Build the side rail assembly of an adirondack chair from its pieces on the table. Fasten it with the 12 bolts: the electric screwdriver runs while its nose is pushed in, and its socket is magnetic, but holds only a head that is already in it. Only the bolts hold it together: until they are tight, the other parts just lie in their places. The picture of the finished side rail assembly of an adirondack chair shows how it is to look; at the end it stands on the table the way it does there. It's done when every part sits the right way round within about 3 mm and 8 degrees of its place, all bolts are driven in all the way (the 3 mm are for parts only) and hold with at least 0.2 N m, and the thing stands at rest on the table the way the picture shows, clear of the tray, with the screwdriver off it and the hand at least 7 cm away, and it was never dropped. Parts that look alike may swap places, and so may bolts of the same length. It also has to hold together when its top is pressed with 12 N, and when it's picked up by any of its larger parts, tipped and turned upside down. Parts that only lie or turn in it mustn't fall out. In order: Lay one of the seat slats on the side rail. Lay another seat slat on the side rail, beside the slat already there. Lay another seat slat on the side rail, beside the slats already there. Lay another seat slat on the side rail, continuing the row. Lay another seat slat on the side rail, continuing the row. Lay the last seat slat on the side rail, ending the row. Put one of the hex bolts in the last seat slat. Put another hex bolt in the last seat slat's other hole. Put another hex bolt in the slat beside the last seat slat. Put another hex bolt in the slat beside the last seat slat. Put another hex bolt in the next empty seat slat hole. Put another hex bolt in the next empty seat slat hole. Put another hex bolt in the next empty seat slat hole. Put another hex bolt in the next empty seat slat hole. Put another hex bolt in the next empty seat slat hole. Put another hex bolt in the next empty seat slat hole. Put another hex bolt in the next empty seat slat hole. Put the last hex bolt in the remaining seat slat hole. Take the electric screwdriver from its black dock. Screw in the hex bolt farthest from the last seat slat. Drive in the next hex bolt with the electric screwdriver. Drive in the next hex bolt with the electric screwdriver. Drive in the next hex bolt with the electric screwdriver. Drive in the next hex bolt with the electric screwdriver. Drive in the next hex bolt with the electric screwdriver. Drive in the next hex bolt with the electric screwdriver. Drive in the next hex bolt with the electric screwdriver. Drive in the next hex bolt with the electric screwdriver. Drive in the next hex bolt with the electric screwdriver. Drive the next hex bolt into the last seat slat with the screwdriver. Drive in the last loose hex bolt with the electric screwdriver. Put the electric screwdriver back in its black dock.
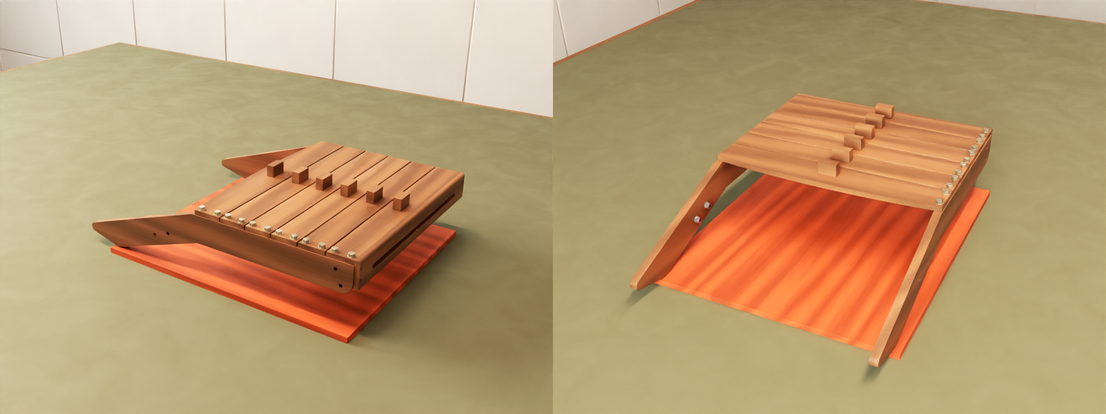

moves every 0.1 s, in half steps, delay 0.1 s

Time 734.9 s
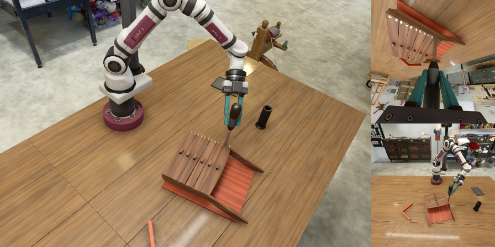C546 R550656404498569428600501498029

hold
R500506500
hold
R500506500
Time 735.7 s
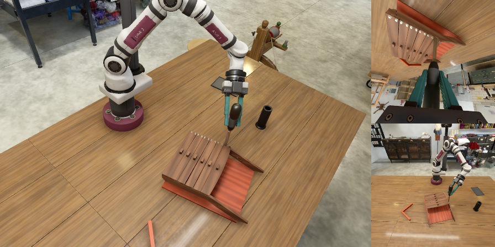C546 R550656404498569427600501498029

hold
R499506498
hold
hold
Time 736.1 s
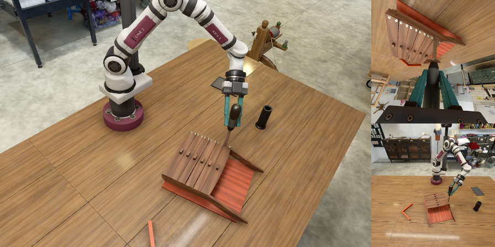C546 R550656404498569428600501498029

R500506500
R500508500
hold
hold
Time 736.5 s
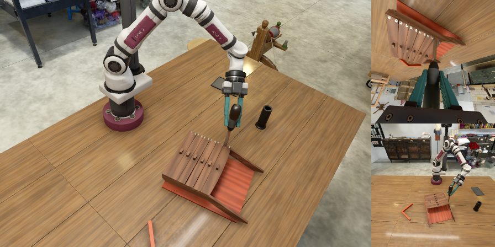C546 R550657404498569428600501498029

hold
hold
hold
hold
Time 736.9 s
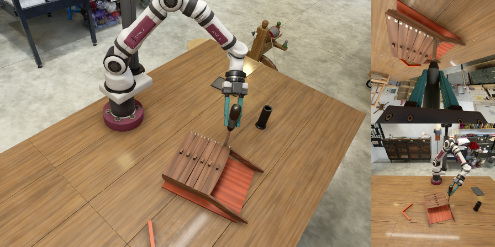C546 R550657404498569428600501498029

hold
R499506498
hold
R500506500
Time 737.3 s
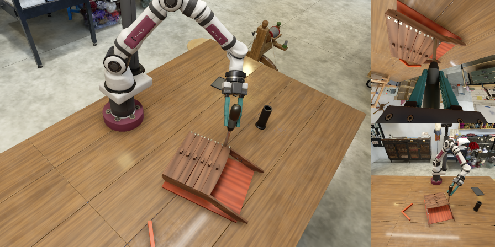C546 R550657404498569428600501498029

hold
hold
R500506500
hold
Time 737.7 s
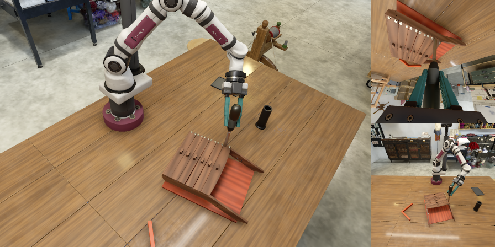C546 R550657404498569428600501498029

R500506500
hold
R500506500
hold
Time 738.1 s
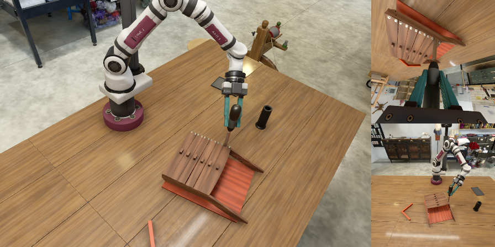C546 R550657404498569427600501499029

R500508500503500501500
hold
hold
hold
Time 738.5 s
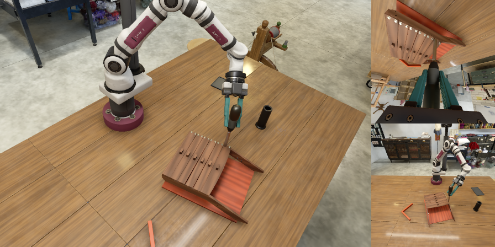C546 R550657404498569428600501498029

hold
hold
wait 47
R498504501502500499500
R499500503500500500500
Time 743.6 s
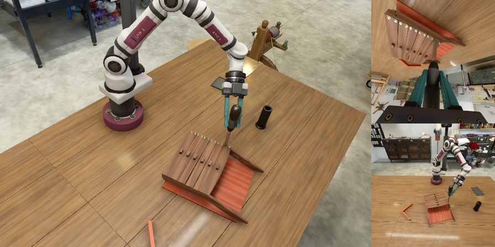C546 R550657404498569428600501498029

R500498504498500501500
R499498507496500500500
R500498512493500499500
R500500516488500500500
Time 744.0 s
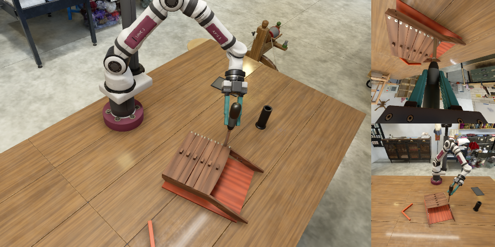C546 R550656405498566425600501498029

R501502518487500501500
R501502518487500501500
R499504519487500501500
R499504519486500499500
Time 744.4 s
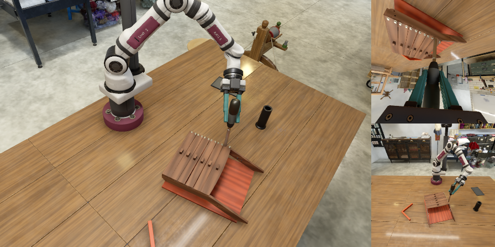C546 R550656408498557418600501498029

R499504519487500501500
R501504518487500501500
R501506518487500501500
R500506516487500501500
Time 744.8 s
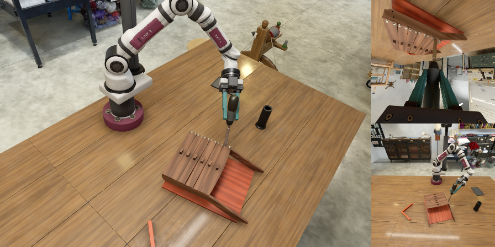C546 R550657413498544410600501498029

R501506513488500500500
R501504511491500500500
R500502509493500499500
R500496504496500500500
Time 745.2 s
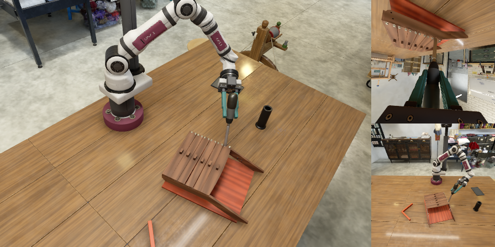C546 R550658415498535406600501498029

R500490500
R501484493503500501500
R501482486509500500500
R506482478520500498500
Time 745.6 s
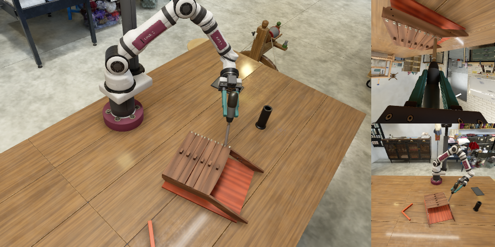C546 R550656415498535406600501498029

R509484467530500499500
R513484454541500500500
R514484451544500500500
R513486458536500498500
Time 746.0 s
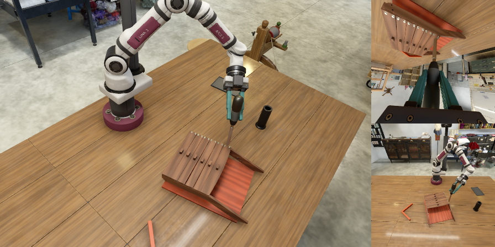C546 R552652406497558419600502497029

R510490473524498498500
R505494488
R501496497502500499500
hold
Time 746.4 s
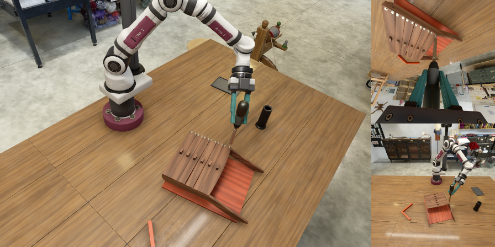C546 R554651402498570428600501498029

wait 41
R500500500
R500504500
R500506500
R502508499
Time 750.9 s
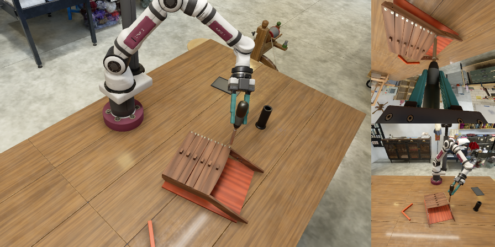C546 R553651402498569428600501498029

R501508497
R499508498
R500510500
R500508500
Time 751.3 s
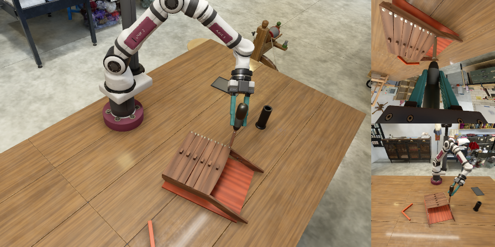C546 R554653401498569428600501498029

R500506500
R501504502
R501504502
R499502503
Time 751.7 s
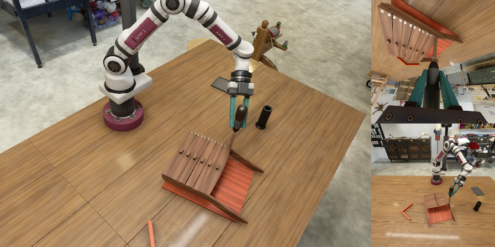C546 R554655401498569428600501498029

R499500503
R501502502
hold
R500504500
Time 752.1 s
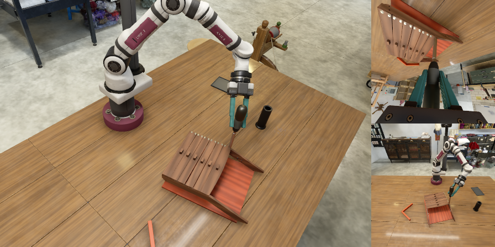C546 R554655402498569428600501498029

hold
R500506500
R500506500
R500506500
hold
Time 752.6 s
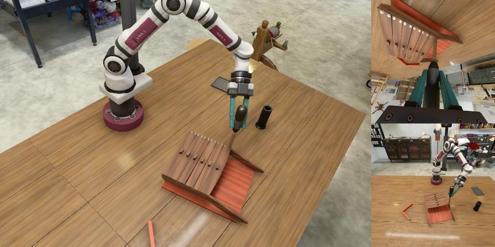C546 R554656402498569428600501498029

R500506500
hold
R500506500
hold
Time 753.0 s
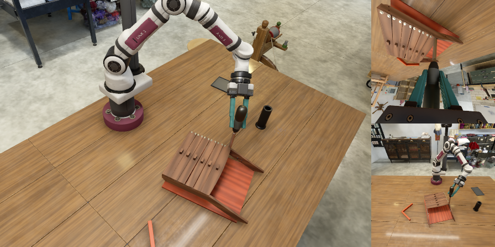C546 R554656402498569428600501498029

hold
R500506500
hold
R500506500
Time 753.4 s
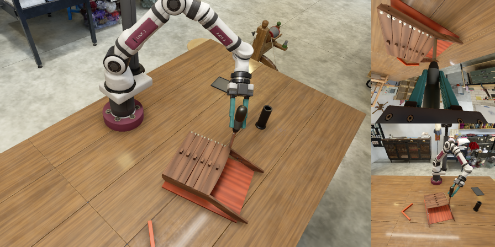C546 R554656402498569428600501498029

hold
R500506500
hold
R500506500
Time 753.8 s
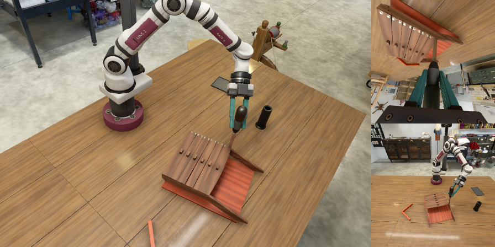C546 R554656402498569428600501498029

hold
hold
R500506500
hold
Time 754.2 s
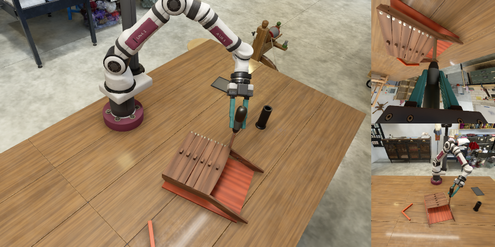C546 R554656402498569428600501498029

R500506500
hold
R500506500
hold
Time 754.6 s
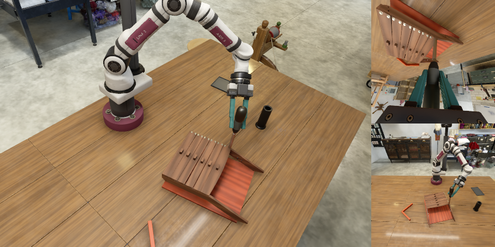C546 R554657402498569428600501498029

R500506500
hold
R500506500
hold
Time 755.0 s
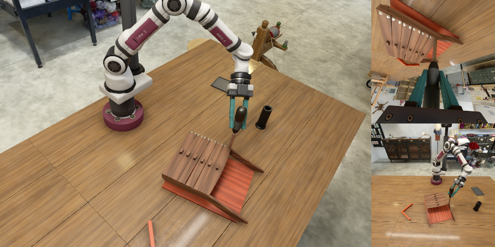C546 R554657402498569428600501498029

R500506500
hold
R500506500
hold
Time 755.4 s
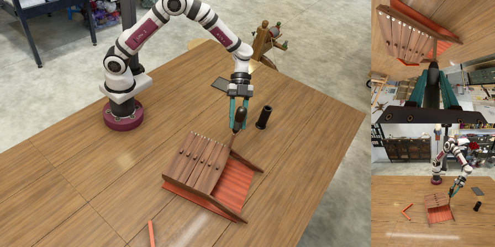C546 R554657402498569428600501498029

R500506500
hold
R499506498
hold
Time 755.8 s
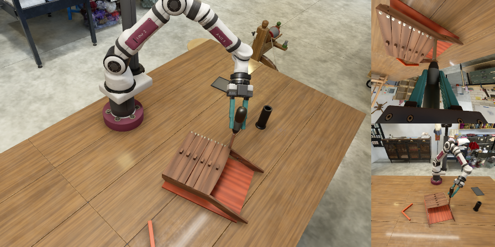C546 R554657402498569428600501499029

R500506500
hold
hold
hold
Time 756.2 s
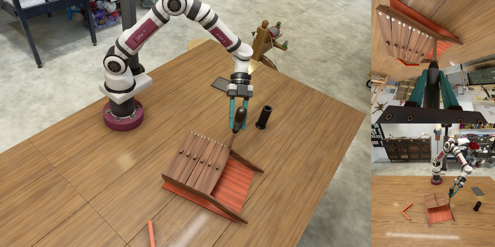C546 R554657402498569428600501498029

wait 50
R500504500
R500502500
R500500500
R498500501
hold
R500506500
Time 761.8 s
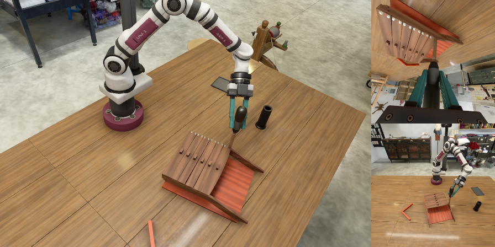C546 R554657402498569428600501498029

R500508500
R500508500
hold
R500508500
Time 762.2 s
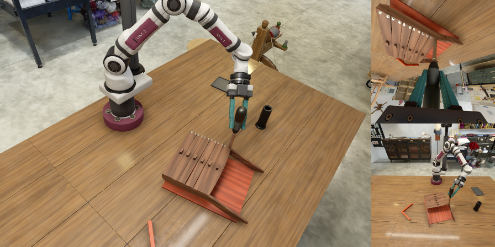C546 R554657402498569428600501499029

hold
hold
hold
hold
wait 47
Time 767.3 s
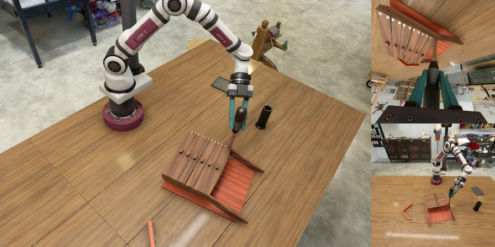C546 R554657402498569428600501498029

hold
hold
hold
hold
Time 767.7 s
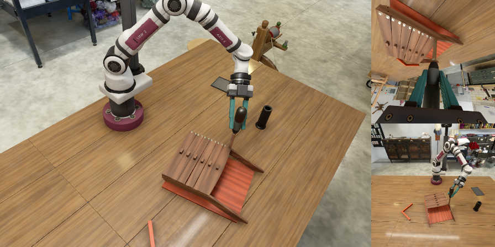C546 R554657402498569428600501498029

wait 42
R498504501
R499498503500500500500
R501496506497500499500
R500498509496500500500
R501500513491500500500
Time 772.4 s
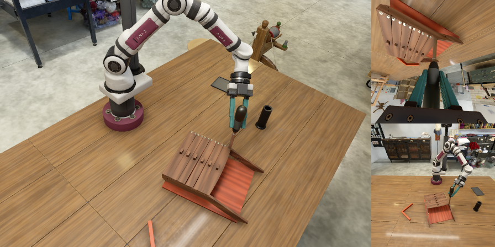C546 R554656402498568426600501498029

R500502516488500500500
R501502518487500501500
R501502518487500501500
R499504519486500499500
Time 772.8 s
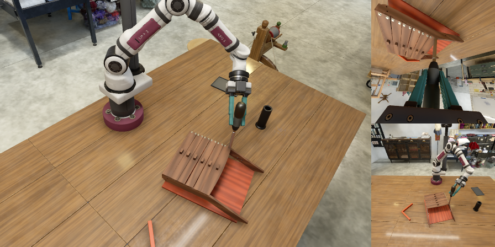C546 R554656405498559420600501498029

R499504519486500499500
R501504518487500501500
R501506518487500501500
R501506518487500501500
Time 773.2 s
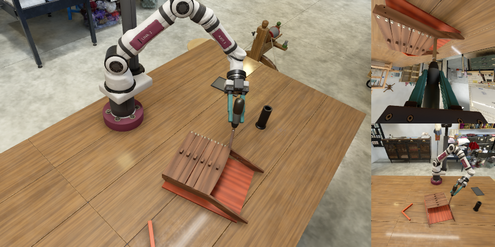C546 R554657409498548412600501498029

R501506518487500501500
R501504513488500500500
R500504512491500500500
R499500507493500499500
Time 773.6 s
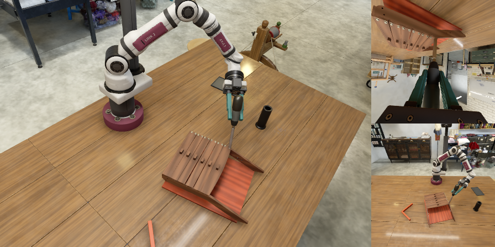C546 R554657413498536407600501498029

R499496503496500500500
R501488497500500500500
R501482493504500500500
R502480495
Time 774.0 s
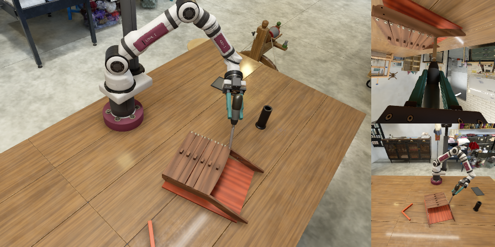C546 R554657414498533406600501498029

R505480502503498501500
R521478516505492502500
R539474533509484504500
R558474550514476504500
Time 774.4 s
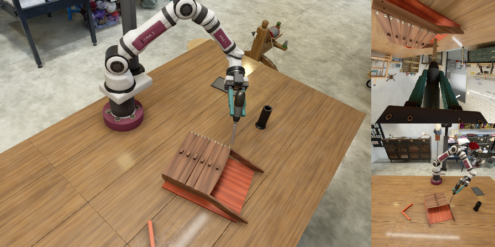C546 R556652414500537407600502501029

R571476561516468505500
R580478565519464505500
R583482566520464507500
R585482569520464507500
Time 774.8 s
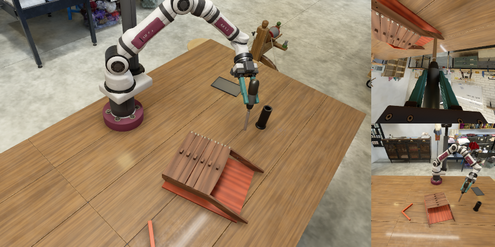C546 R570647426517548414598504522029

R584482572519462505500
R583482570521462504500
R582482568521464504500
R570490559516468505500
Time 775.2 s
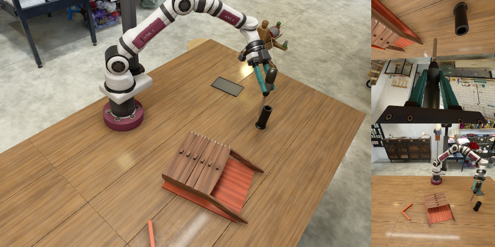C546 R588644441534562429588505547029

R553502546513474502500
R536510528509484500500
R517514513
R505510504
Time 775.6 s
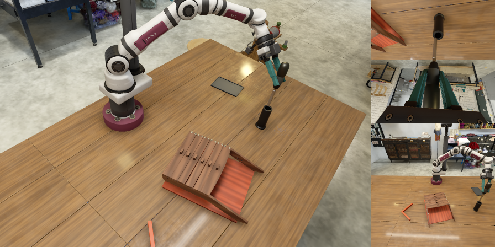C546 R600644450544569443579502562029

R501504502500498500500
hold
hold
hold
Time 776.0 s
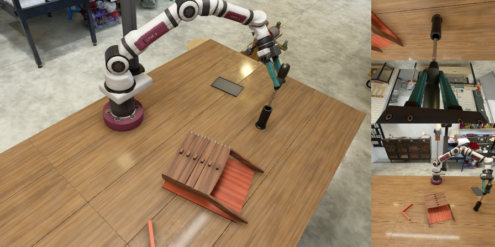C546 R601645451545569443578501563029

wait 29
R500500500
R500504500
R500510500
R500522500
R500534500
R500544500
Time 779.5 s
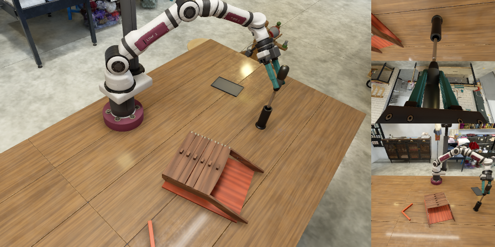C546 R601648451545569443578501563029

R500552500
R500554500
R500552500
R498546501
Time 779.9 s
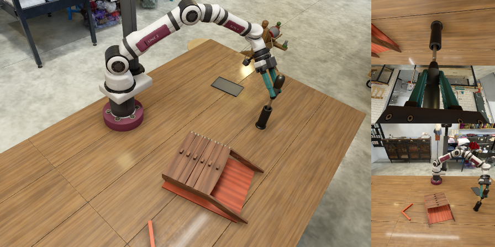C546 R601659451545569443578501563029

R498538501
R500530500
R500526500
R500522500
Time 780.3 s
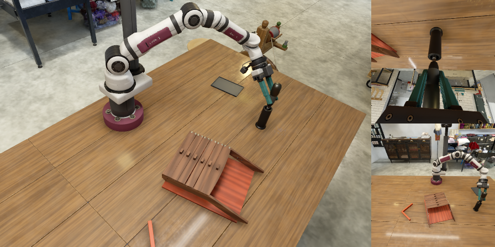C546 R601668451545569443578501563029

R498518501
R500516500
R501514502
R500508500499500498500
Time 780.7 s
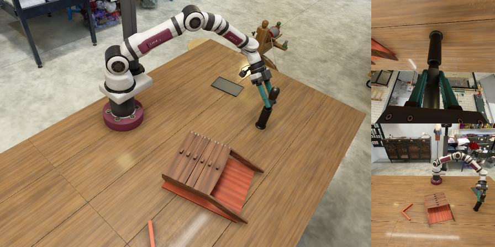C546 R601673451545569444578501563029

R500504500
hold
hold
hold
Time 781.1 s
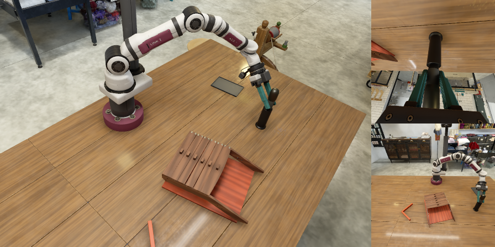C546 R601674451545569443578501563029

hold
R500500500500500500529
hold
hold
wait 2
